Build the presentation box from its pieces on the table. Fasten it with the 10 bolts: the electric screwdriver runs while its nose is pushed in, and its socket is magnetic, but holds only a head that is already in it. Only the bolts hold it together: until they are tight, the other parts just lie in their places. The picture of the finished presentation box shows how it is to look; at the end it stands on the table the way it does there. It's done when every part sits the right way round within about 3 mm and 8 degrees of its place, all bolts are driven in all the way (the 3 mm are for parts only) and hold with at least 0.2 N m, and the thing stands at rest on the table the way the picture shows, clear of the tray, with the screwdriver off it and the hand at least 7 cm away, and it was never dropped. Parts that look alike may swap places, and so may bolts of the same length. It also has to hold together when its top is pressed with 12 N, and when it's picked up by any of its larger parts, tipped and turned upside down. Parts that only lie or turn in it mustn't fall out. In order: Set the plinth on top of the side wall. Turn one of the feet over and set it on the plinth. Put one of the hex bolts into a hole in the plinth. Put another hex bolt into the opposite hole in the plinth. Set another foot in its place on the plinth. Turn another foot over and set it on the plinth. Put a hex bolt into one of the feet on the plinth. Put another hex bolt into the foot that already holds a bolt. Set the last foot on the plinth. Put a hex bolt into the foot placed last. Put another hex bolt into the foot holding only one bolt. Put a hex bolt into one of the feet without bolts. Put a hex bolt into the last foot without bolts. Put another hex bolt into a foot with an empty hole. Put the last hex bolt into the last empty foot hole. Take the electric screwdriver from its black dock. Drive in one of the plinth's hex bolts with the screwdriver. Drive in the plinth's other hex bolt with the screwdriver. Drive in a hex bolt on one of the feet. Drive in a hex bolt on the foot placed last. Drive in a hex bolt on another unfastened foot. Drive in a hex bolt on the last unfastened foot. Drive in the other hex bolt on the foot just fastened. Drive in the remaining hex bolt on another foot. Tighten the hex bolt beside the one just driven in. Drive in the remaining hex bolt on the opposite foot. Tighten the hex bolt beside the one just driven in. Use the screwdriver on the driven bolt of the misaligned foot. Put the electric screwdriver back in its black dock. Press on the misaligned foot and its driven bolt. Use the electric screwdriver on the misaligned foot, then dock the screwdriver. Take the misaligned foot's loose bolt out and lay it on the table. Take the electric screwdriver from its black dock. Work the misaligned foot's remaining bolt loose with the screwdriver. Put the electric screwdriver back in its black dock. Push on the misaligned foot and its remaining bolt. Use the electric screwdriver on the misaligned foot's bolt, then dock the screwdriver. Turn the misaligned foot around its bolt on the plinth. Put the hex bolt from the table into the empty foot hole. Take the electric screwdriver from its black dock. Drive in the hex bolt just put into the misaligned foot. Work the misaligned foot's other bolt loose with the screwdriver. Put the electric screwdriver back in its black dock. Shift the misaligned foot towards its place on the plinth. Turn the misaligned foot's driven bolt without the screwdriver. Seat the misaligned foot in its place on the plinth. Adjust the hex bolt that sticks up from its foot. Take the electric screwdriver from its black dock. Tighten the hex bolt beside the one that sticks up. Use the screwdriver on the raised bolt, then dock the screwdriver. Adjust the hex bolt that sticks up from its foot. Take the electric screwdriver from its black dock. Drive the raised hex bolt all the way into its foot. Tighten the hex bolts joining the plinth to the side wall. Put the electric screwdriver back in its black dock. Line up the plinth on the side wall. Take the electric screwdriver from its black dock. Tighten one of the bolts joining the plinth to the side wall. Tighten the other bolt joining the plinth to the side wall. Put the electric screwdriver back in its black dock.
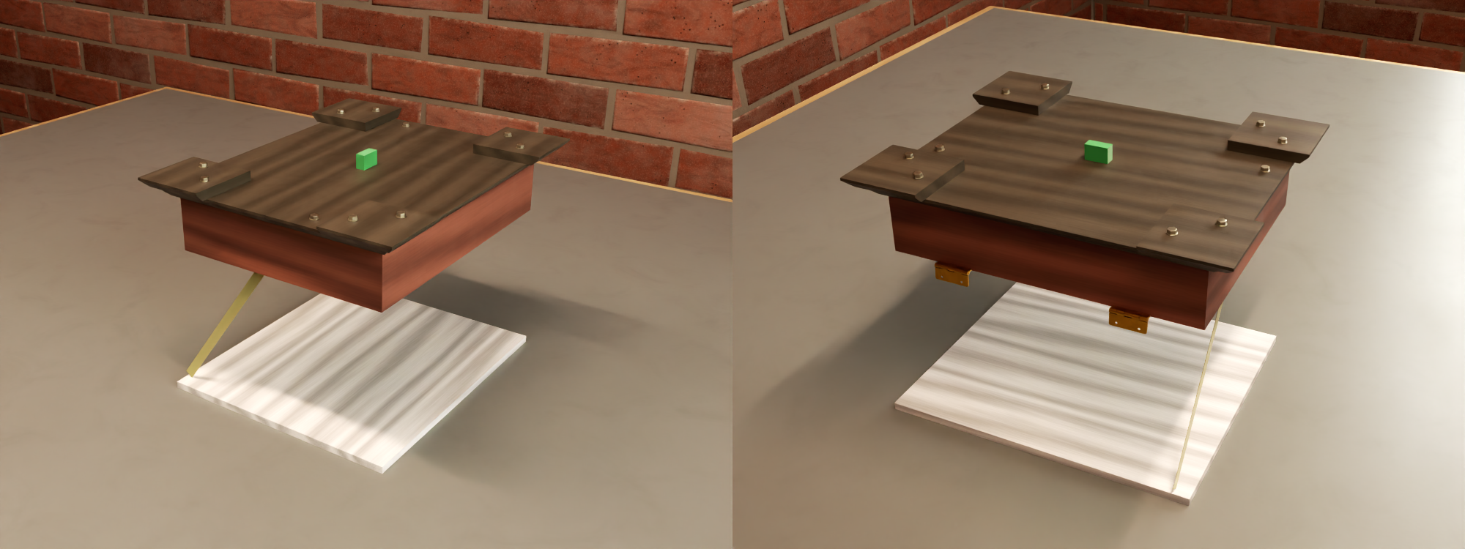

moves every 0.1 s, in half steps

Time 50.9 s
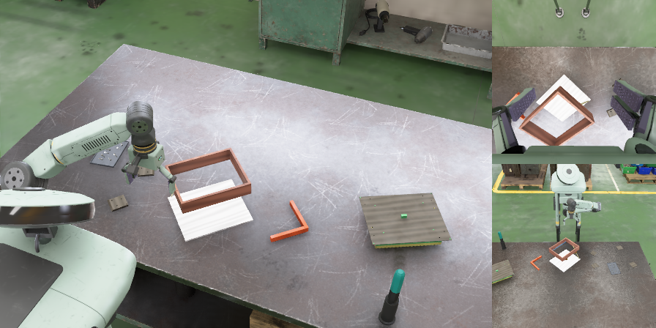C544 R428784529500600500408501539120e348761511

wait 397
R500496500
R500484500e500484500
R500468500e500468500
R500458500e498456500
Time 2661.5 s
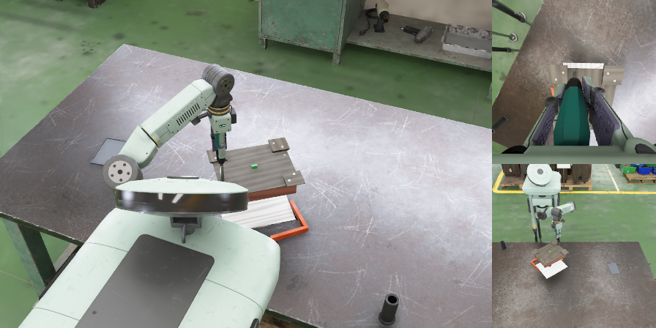C544 R476778560499600497475503597027e417749502

hold
hold
hold
hold
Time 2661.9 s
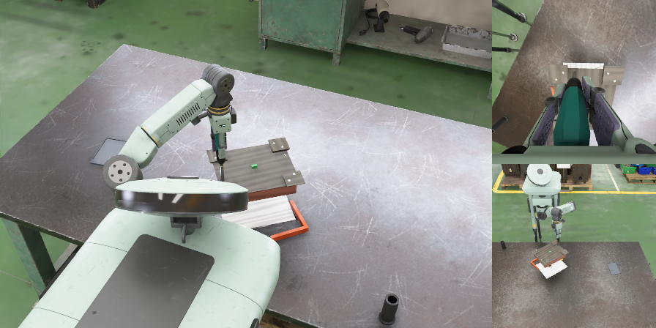C544 R476778560499600497475503597027e417749502

hold
hold
hold
hold
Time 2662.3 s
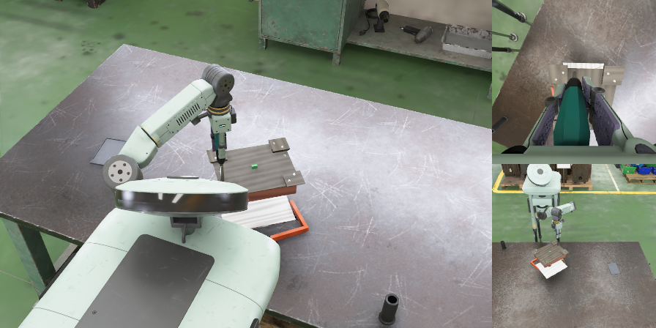C544 R476778560499600497475503597027e417749502

hold
hold
hold
hold
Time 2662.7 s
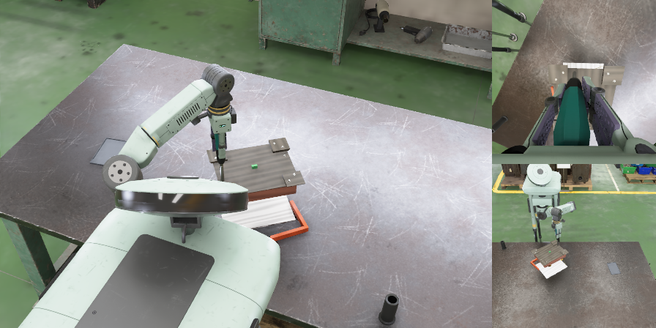C544 R476778560499600497475503597027e417749502

hold
hold
hold
hold
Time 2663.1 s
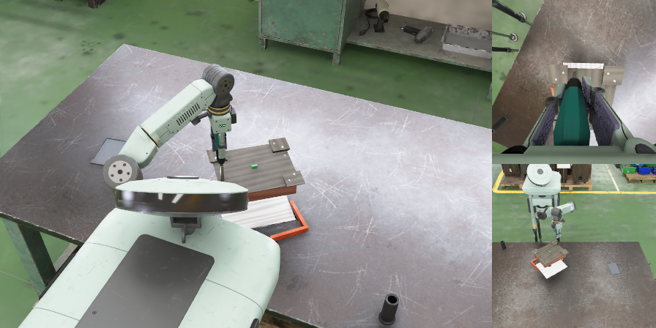C544 R476778560499600497475503597027e417749502

hold
hold
hold
hold
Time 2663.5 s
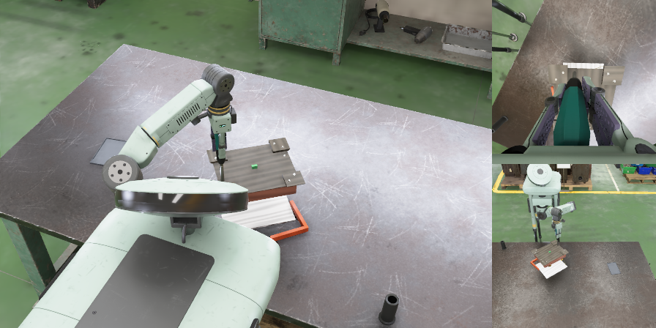C544 R476778560499600497475503597027e417749502

hold
hold
hold
R500508500
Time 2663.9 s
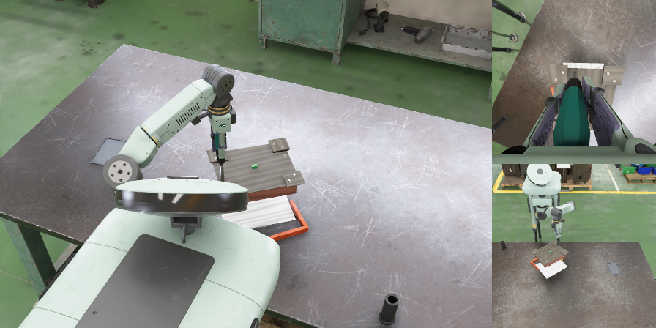C544 R476778560499600497475503597027e417749502

R500516500e494514503
R500508502
R500492502
hold
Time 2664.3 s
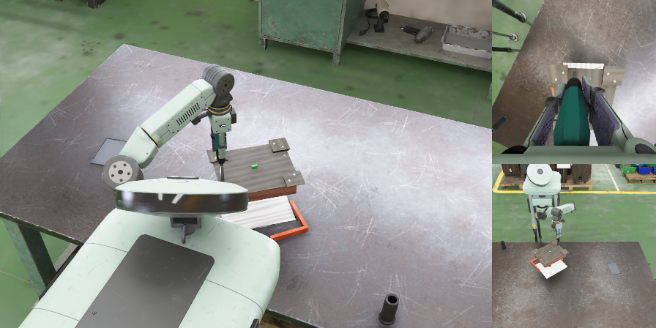C544 R476778561499600496475503597027e417749503

R500500500
hold
R500502500
hold
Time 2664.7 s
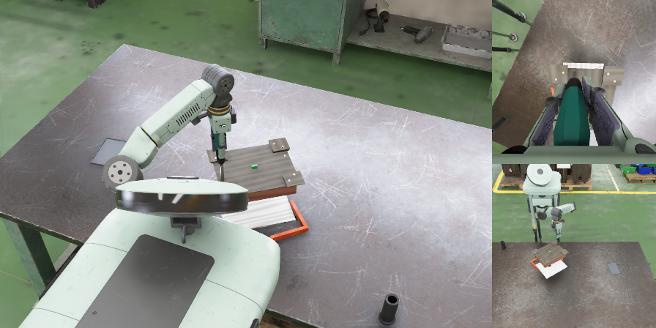C544 R476778560499600497475503597027e417750503

hold
hold
hold
hold
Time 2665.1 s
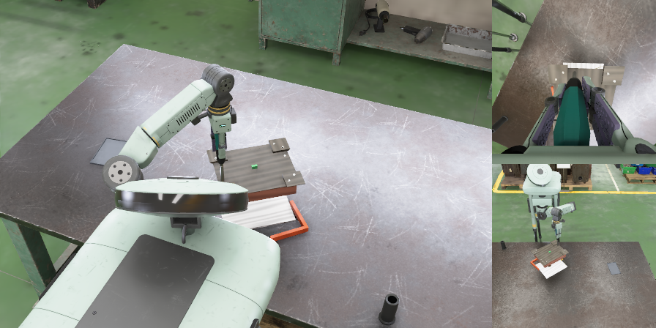C544 R476778560499600497475503597027e417750503

hold
hold
hold
hold
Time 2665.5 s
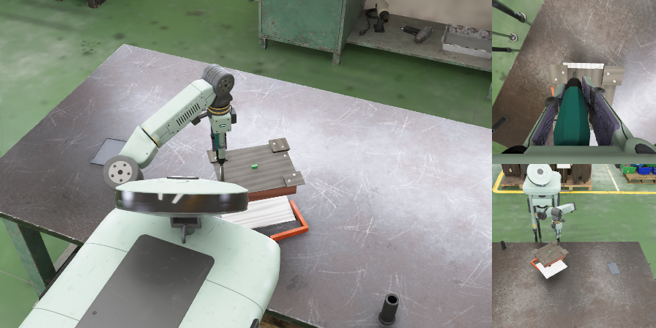C544 R476778560499600497475503597027e417750503

hold
hold
hold
hold
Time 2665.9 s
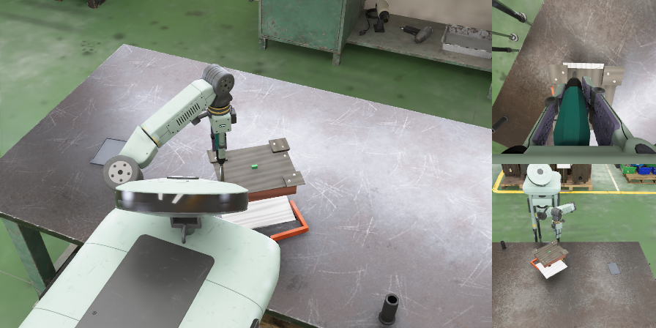C544 R476778560499600497475503597027e417750503

hold
hold
hold
hold
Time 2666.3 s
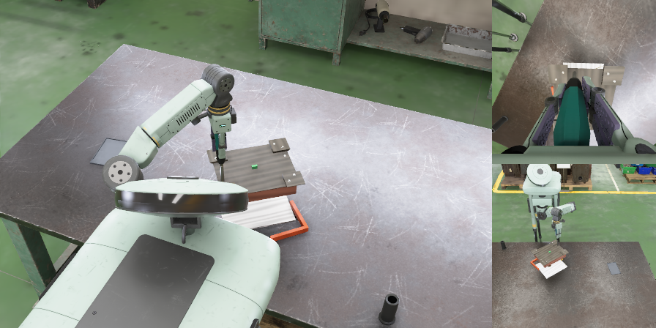C544 R476778560499600497475503597027e417750503

hold
hold
hold
hold
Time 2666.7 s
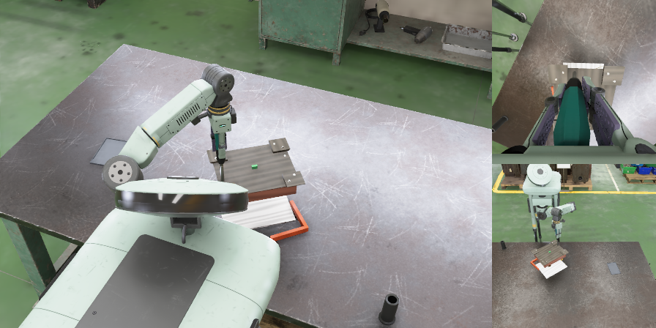C544 R476778560499600497475503597027e417750503

hold
hold
hold
hold
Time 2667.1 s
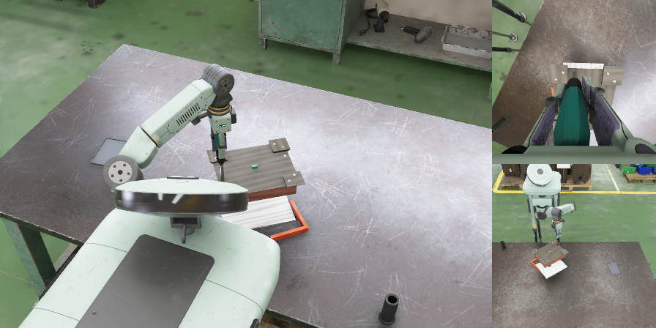C544 R476778560499600497475503597027e417750503

hold
hold
hold
hold
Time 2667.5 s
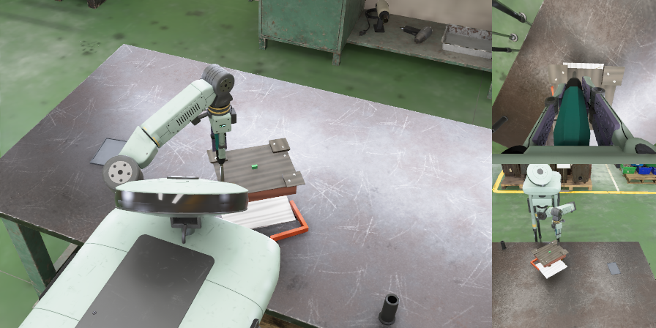C544 R476778560499600497475503597027e417750503

hold
hold
hold
hold
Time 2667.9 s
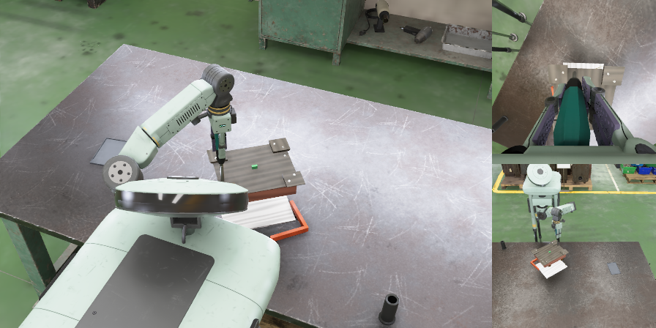C544 R476778560499600497475503597027e417750503

R500506500
R500514500
hold
R500498500
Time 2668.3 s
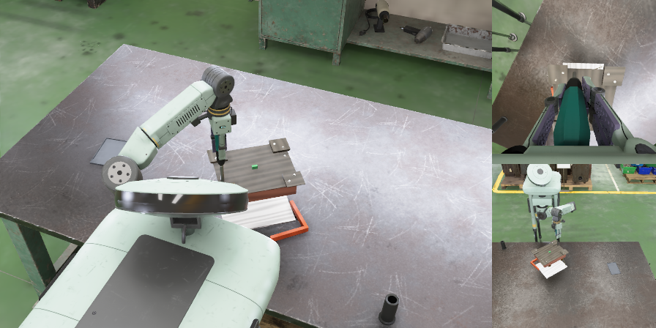C544 R476779560499600497475503597027e417750503

R500490502
R500496502
R500500500
hold
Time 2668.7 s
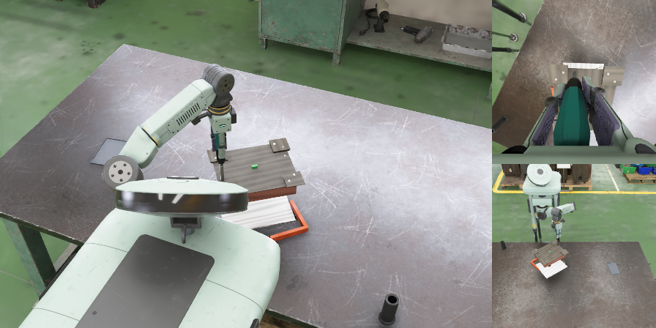C544 R476778560499600497475503597027e417749503

hold
hold
hold
hold
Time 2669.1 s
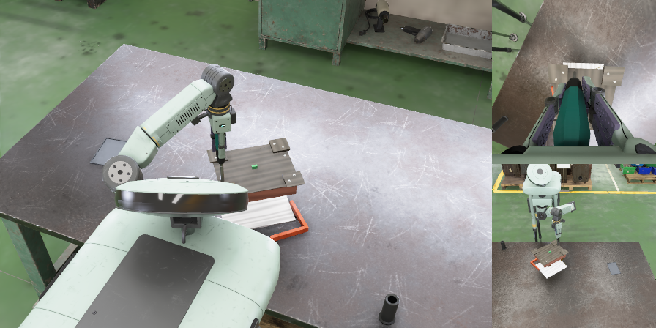C544 R476778560499600497475503597027e417749503

hold
hold
hold
hold
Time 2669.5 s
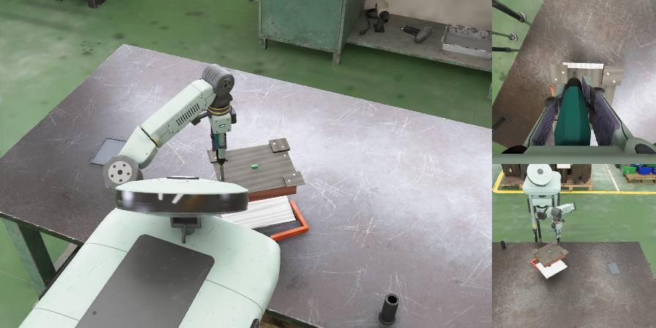C544 R476778560499600497475503597027e417749503

R500502500
hold
hold
hold
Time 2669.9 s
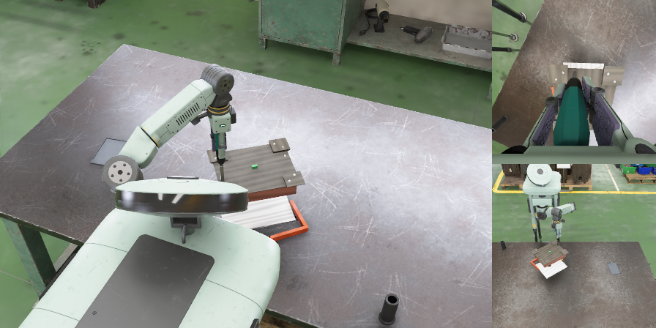C544 R476778560499600496475503597027e417749503

hold
hold
hold
hold
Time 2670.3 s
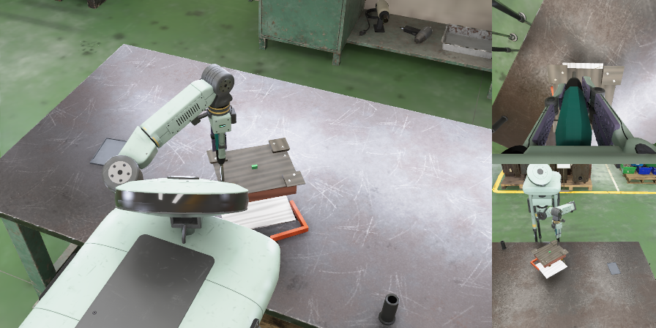C544 R476778560499600497475503597027e417749503

hold
hold
hold
hold
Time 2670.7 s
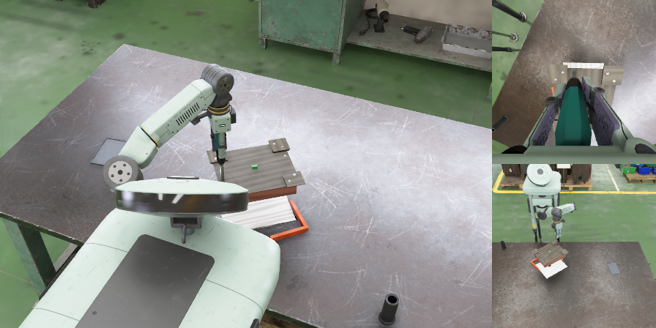C544 R476778560499600497475503597026e417750503

hold
hold
hold
hold
